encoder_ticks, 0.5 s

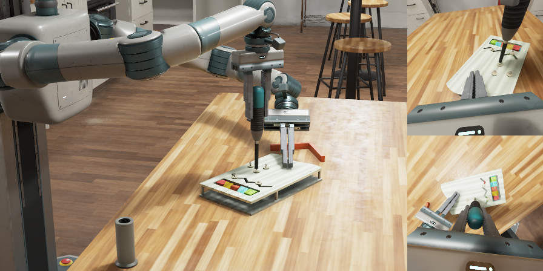R joints 99 12 -84 72 -85 101 -74, 686 -29 207, 0 -1 -100, -71 -70 1, 35. L joints 73 32 -79 77 -71 46 135, 760 30 55, 22 -76 -61, -96 -27 0, 4. Torso joints 583. Base. Camera 1136 -1682 720, -32 89 -32, 94 34 -1
3169,2186,1097,2866,1077,3193,1209,35,2876,2408,1153,2922,1244,2567,3580,4,583,0,0,2048

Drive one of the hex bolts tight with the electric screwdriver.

3163,2188,1098,2867,1077,3185,1208,0,2875,2407,1150,2919,1243,2569,3581,7,582,0,0,2048
